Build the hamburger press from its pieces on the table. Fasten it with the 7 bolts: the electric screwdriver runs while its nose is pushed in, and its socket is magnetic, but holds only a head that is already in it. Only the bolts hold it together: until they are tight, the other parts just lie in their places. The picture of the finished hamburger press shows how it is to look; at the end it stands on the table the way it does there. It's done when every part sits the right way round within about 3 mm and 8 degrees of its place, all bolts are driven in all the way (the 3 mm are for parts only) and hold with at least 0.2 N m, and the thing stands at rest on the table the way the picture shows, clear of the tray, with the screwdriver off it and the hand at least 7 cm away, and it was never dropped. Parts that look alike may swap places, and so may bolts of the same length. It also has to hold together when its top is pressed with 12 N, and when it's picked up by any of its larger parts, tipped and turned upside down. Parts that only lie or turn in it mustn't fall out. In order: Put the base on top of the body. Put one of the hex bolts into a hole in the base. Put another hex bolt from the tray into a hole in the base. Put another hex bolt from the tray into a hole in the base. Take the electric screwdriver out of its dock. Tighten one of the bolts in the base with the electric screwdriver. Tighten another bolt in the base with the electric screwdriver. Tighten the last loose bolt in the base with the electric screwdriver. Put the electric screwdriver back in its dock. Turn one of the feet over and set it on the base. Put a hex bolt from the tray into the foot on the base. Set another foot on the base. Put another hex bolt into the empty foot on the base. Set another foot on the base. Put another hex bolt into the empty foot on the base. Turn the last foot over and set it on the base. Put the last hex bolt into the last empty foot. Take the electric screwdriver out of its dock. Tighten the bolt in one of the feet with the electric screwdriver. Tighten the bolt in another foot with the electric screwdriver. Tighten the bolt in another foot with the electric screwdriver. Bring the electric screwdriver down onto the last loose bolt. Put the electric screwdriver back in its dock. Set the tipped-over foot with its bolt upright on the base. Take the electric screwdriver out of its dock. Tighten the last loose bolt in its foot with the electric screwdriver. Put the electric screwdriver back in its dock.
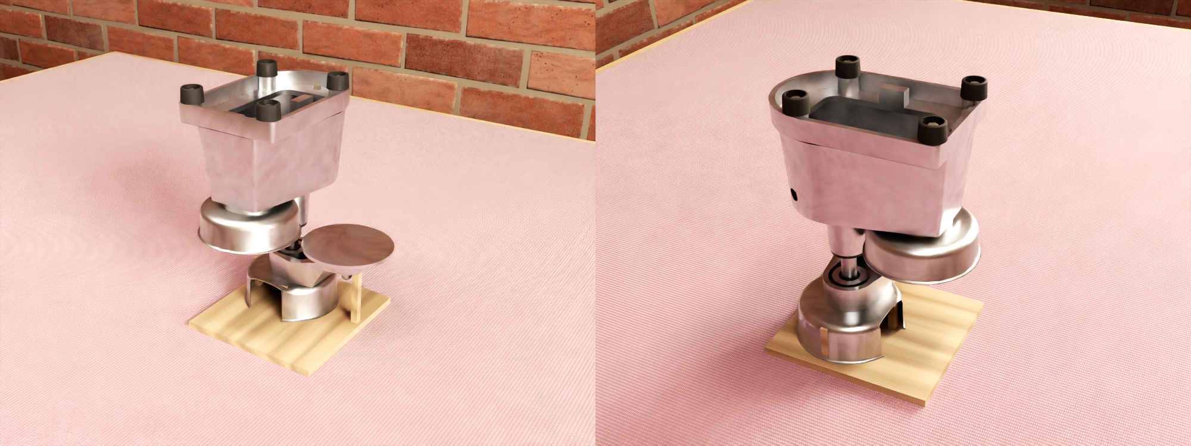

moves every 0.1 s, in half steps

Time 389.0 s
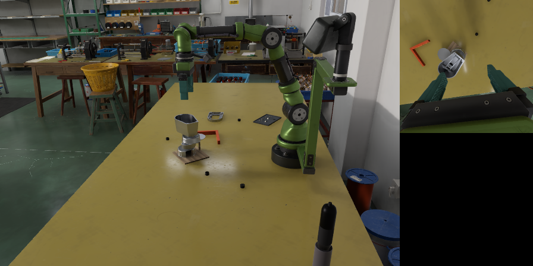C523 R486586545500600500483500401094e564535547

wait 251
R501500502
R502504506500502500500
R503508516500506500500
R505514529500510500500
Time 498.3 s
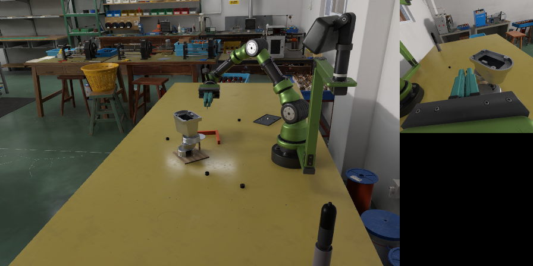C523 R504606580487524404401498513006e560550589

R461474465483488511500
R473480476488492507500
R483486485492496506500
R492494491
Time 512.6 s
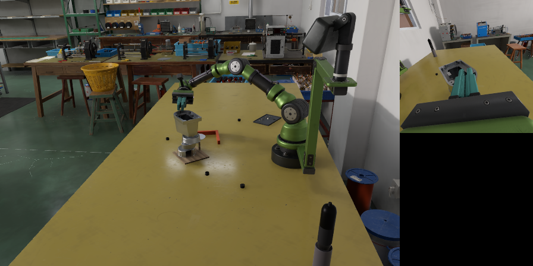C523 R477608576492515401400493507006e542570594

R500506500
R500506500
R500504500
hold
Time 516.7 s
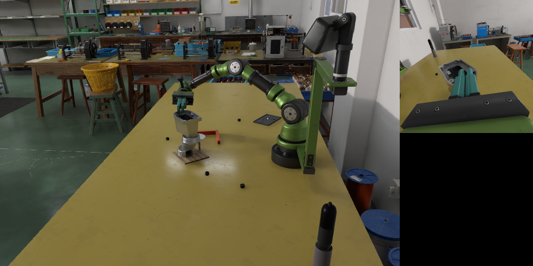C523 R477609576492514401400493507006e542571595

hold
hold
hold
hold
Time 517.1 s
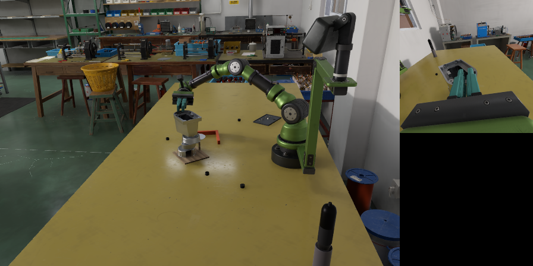C523 R477609576492514401400493507009e542570595

hold
hold
hold
Re506502508
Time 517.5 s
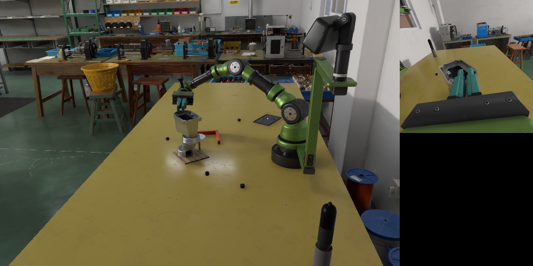C523 R477609576492514401400493507009e542570595

hold
hold
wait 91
R500498500
R500496500
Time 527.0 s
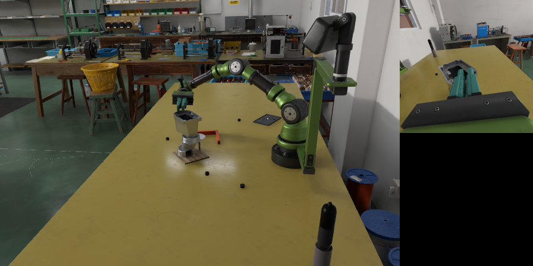C523 R477609576492514401400493507009e543571596

R500492500
R500488500
R504484505
R509482508502502499527
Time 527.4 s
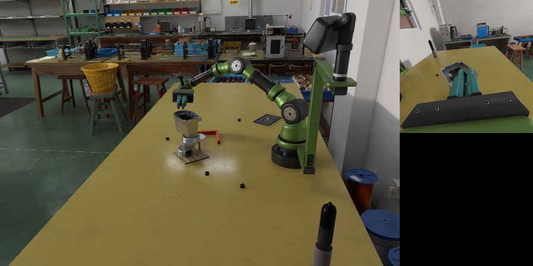C523 R477606576492514401400493507009e544570595

R520482515506504498500
R529484523509506495500
R542486533512508493500
R555488543515510490500
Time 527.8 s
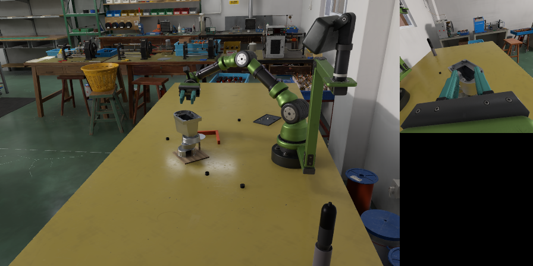C523 R485602582487522403401497512036e550562595

R564492551517512489500
R572496557520514489500
R577500561521514488500
R579504562521514488500
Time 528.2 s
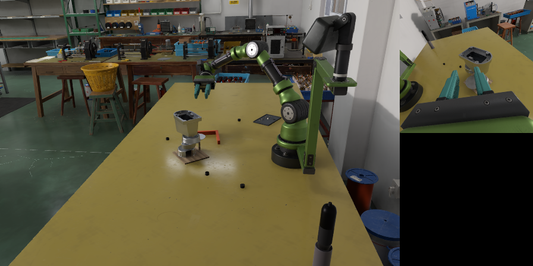C523 R501602595479538410403503524036e561552594

R577510564520514486500
R577514564518514488500
R577518561520514489500
R577520561521514488500e522484490
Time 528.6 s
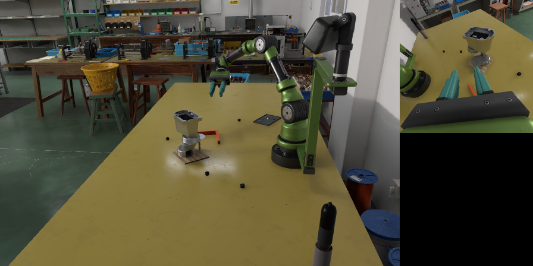C523 R517604608474551418406506534036e570547593

R575524561520514486500
R573530562521514488500e506494495
R576532562521514488500
R573532559520514489500e503500500
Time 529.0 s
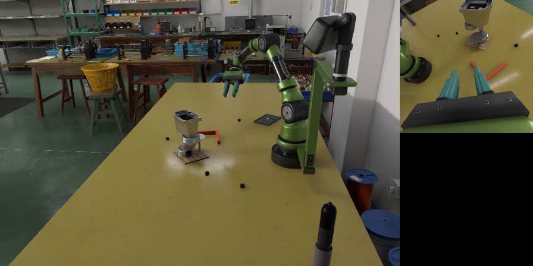C523 R536611623470567432412508547036e573546592

R573536559518514488500
R571540556518512488500e500506510
R572544557520514489500
R571544559520514489500e491514515
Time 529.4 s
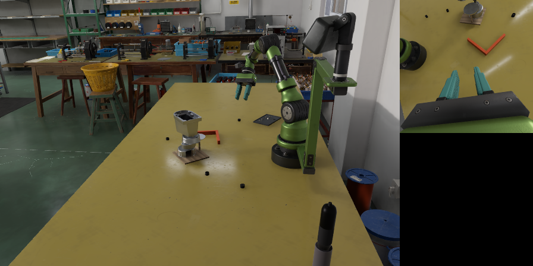C523 R552620636469578446419508558036e573547594

R572546560518514488500
R569548557518512488500e495520522
R570552554520514489500e490524523
R568554553520514489500
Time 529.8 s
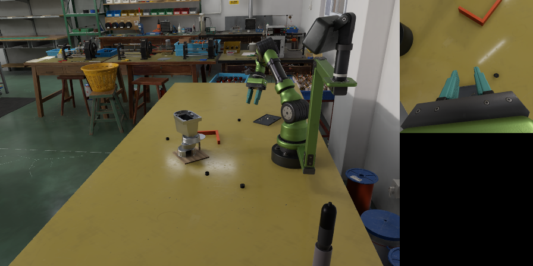C523 R568631648472588461426506567036e571552599

R567556554520512489500e495530529
R567558554518512491500e492538532
R560554549515512490500
R555550546515510490500e493540529
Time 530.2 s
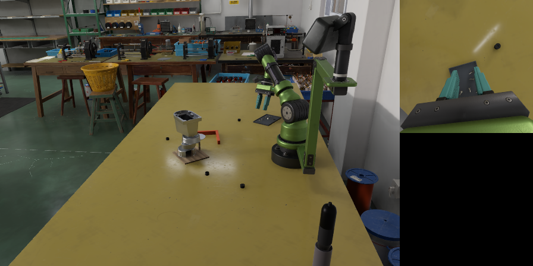C523 R582644660476594474433503574036e571560606

R544542539514508491500
R534534532511506494500
R525524521507506497500e499522514
R514516511504504499500
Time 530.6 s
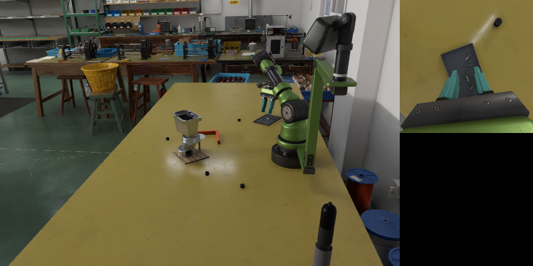C523 R589650666478596482436500577036e571566611

R505508506
R501502502502500499500
hold
hold
hold
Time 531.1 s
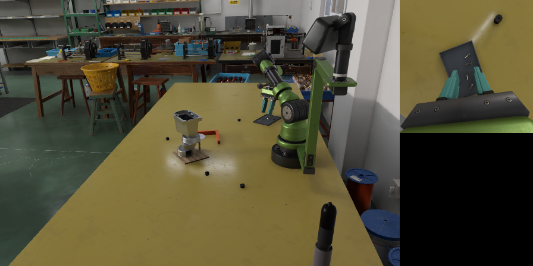C523 R590651666479596483436500577036e570567611

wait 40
R500500500500500500475
R500502500
R502506499
R502512499500502500500
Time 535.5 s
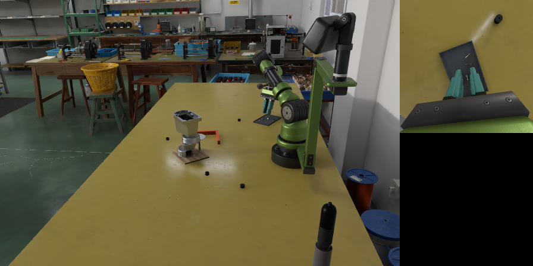C523 R590652666479596483436500577012e570567611

R502516499500504500500
R503518497
R503518497500502500500
R502518499
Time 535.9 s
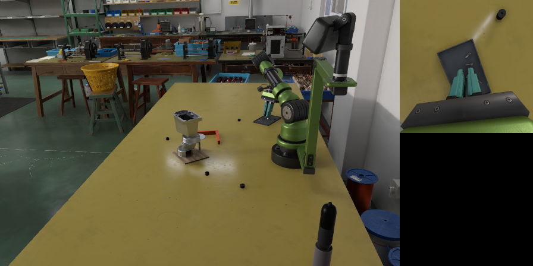C523 R590655666478596483438500579011e570569612

R500516500500502500500
R500512500
R500510500
R500506500
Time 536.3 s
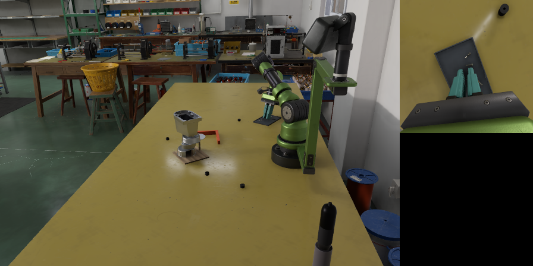C523 R590658666478596483439500579011e570570613

R500504500
hold
hold
hold
hold
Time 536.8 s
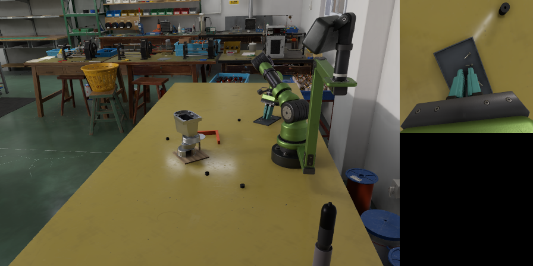C523 R590659666478596483439500579011e570570613

Re524484498
hold
hold
R500500500
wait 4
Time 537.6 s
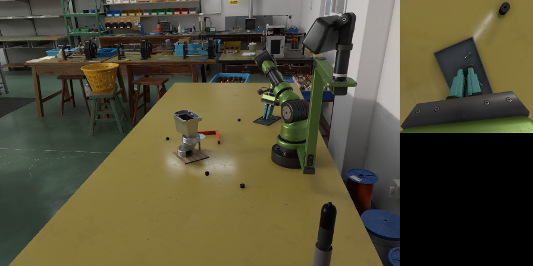C523 R590659666478596483439500579011e573568613

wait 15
R500500500500500500489
hold
hold
hold
hold
hold
hold
hold
hold
hold
hold
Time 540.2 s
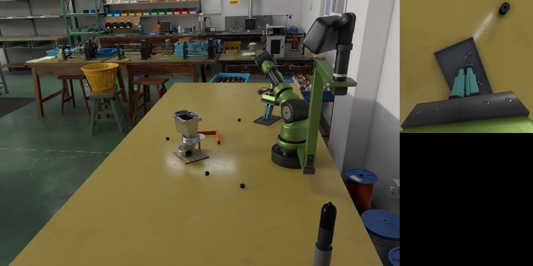C523 R590659666478596483439500579006e573568613

Re512494498
hold
hold
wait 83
R500498500
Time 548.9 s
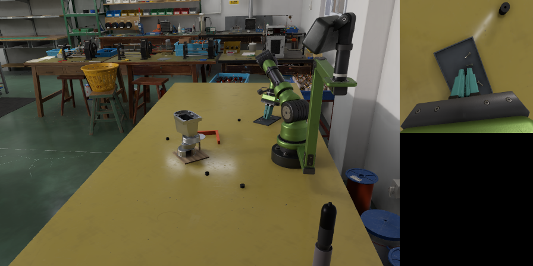C523 R590659666478596483439500579006e574567613

R500494500e493502501
R500488500
R500486500e490502498
R497478497497496500500e483502495
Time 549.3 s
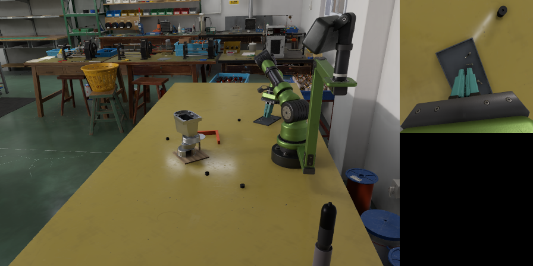C523 R590656665478596483439500579006e573567612

R495472491497492500500e481498492
R489464480494484499500
R483458470489474499500
R478454456485464497500
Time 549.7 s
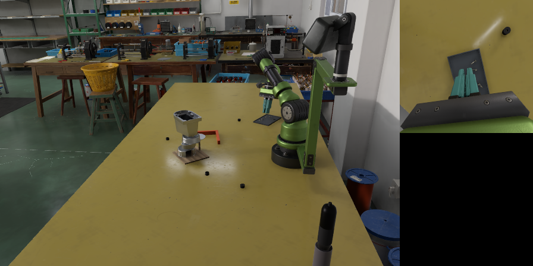C523 R588649661481595476430504571006e570565609

R472450446482456494500
R468446438479448494500
R467446434477444493500
R465448431475442492500
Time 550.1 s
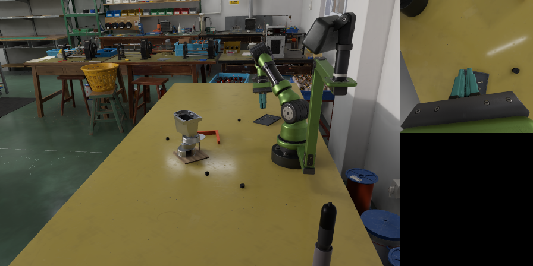C523 R580636646501590457407517533006e566557601

R463448429475440492500
R465450431475440492500
R464452434476442489500
R464454434477442488500
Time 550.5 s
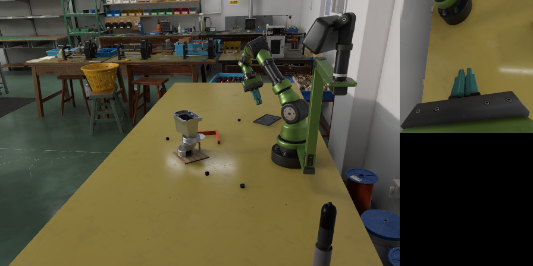C523 R572625632530581449405526486006e561550590

R464456436479440486500
R464458439479440486500
R465460441480442485500
R466464442482442484500
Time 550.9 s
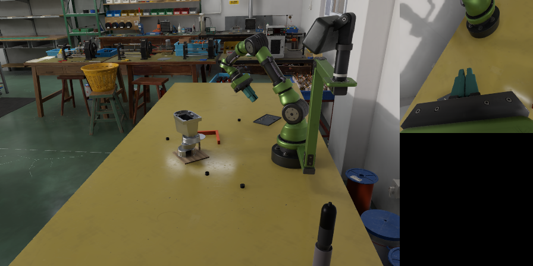C523 R565616618559569458424530442006e557545578

R466466445482442484500
R466468445482442481500
R463468445485442481500
R460472447486442480500
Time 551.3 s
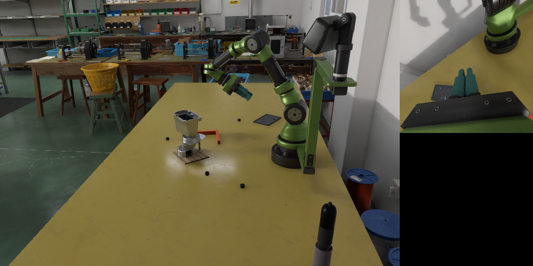C523 R557608606582555484463529412006e556541566

R459476449488442479500
R459478449491442479500
R457480450491444479500
R454480450492444478500
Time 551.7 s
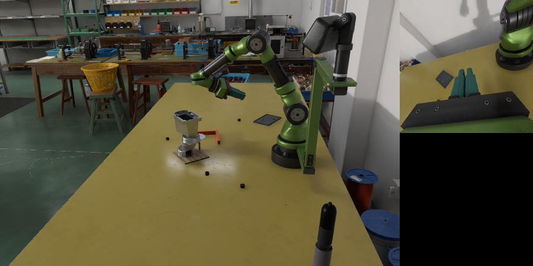C523 R547604595589541519510524403006e555539555

R451482449495442478500
R451486449498442478500
R453488448501442479500
R450490448502442480500
